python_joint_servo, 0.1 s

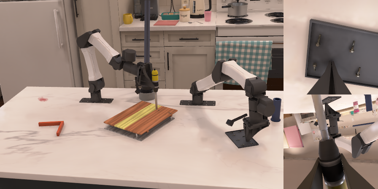R joints 65 -11 138 -27 90 0, 247 92 937, 43 89 -17, -90 44 0, 32. L joints -33 58 41 80 95 79, 487 547 777, -3 8 -100, -92 -38 0, 1. Camera 2036 417 1634, -90 -20 -38, -19 98 -6
right.servo_j([1.129, -0.188, 2.413, -0.479, 1.579, 0.004])
right.gripper.move(0.032)
left.servo_j([-0.582, 1.019, 0.708, 1.397, 1.658, 1.382])
left.gripper.move(0.001)

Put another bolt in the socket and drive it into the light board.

right.servo_j([1.128, -0.188, 2.414, -0.481, 1.578, 0.006])
right.gripper.move(0.027)
left.servo_j([-0.581, 1.019, 0.689, 1.407, 1.650, 1.376])
left.gripper.move(0.000)
